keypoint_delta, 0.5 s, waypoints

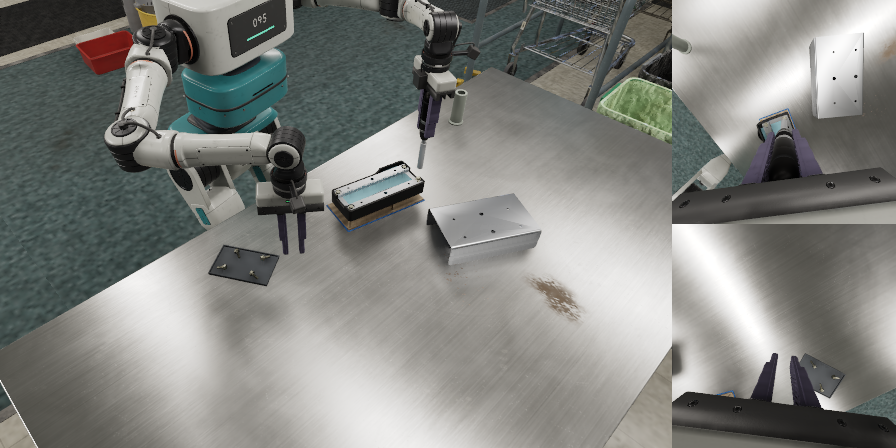R -81 831 772, 0 100 0, -99 0 -10, 22. L 232 753 1103, 0 100 1, 31 0 -95, 31. Base. Camera 1745, 1 70 71, 100 -1 0

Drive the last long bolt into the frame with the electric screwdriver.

R500500500 L501530500495499515505500483 B500500500
